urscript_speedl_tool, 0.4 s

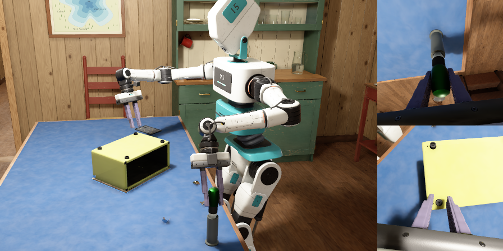R -257 629 1822, 25 93 -28, -76 1 -64, 31. L 92 664 1135, 9 85 -52, 98 0 17, 37. Base. Camera 829, 0 33 95, 100 -1 0

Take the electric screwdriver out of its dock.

speedl(in_tool([0.016, 0.001, -0.039, 0.00, 0.00, 0.00]), a=5) # right
rq_move(194) # right
speedl(in_tool([-0.062, 0.000, -0.097, 0.00, 0.00, 0.00]), a=5) # left
rq_move(254) # left
set_base([0.000, 0.000, 0.000])
